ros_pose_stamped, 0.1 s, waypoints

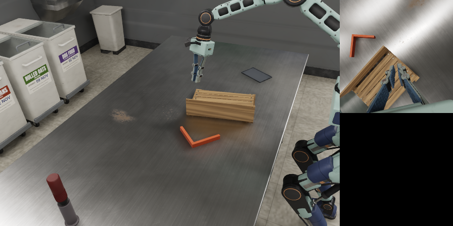R 685 112 159, 10 22 -97, 93 -36 1, 11. Base. Camera 192 1231 859, 41 -70 -59, -88 -46 -6
pose: {position: {x: 0.6852, y: 0.1125, z: 0.1593}, orientation: {x: -0.820, y: -0.560, z: -0.102, w: 0.064}}
gripper: {position: 0.0110}
base: {forward: 0.0000, left: 0.0000, turn_left: 0.000}

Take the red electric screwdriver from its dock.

pose: {position: {x: 0.6855, y: 0.1119, z: 0.1593}, orientation: {x: -0.818, y: -0.561, z: -0.109, w: 0.063}}
base: {forward: 0.0000, left: 0.0142, turn_left: 0.000}
